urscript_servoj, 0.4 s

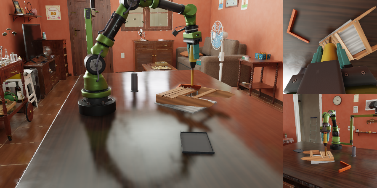R joints -11 27 4 75 -26 82 -23, 493 121 222, 14 3 -99, 25 -97 1, 37. Camera 73 -1130 382, 11 96 -27, 99 -12 -2
servoj([-0.1954, 0.4773, 0.0682, 1.3146, -0.4458, 1.4290, -0.3964])
rq_move(154)

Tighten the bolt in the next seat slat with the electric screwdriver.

servoj([-0.2080, 0.5009, 0.0651, 1.2698, -0.4724, 1.4773, -0.4055])
rq_move(182)
